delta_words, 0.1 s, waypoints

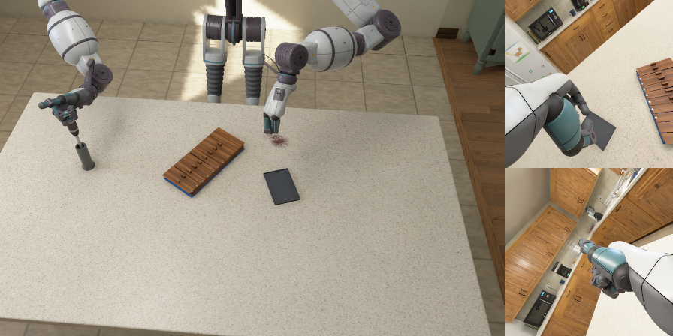R -575 1084 1059, 33 -1 -94, -94 5 -33, 0, tips 85 117 98, 32 44 79, 7 42 72. L 79 1162 1125, 0 100 0, 28 0 96, 0, tips 24 -43 133, 27 -74 135, 9 -54 93. Base. Camera 1376, 1 77 63, 100 -1 0

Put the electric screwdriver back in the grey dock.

R right 1 down 50 away 1 ccw 1t499501500i500502497m500504497 L right 0 tipaway 0 open 1t500500500i500501500m500500500 B500500500
